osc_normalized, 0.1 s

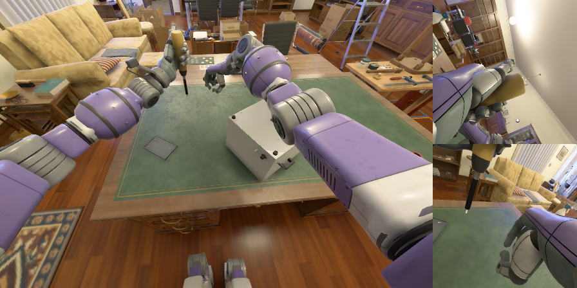R 695 -36 248, -1 21 -98, 73 67 14, 2, tips 18 35 106, 18 59 108, 6 44 74, -10 41 66. L 663 14 434, 8 -93 37, -99 -10 -2, 0, tips 66 -95 79, 21 -31 78, 5 -27 63, -11 -27 54. Base. Head -5 53. Camera 135 -7 603, 61 -5 -79, -9 -100 0

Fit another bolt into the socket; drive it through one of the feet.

[0.000, 0.000, 0.000, 0.000, 0.000, 0.000, 0.98, 0.000, 0.000, 0.000, 0.000, 0.000, 0.000, 0.000, 0.000, 0.000, 0.000, 0.000, 0.000, 0.000, 0.000, 0.000, 0.000, 0.000, 0.000, 1.00, 0.000, 0.000, 0.000, 0.000, 0.000, 0.000, 0.000, 0.000, 0.000, 0.000, 0.000, 0.000, -0.005, -0.079, 0.000, 0.000, 0.000]
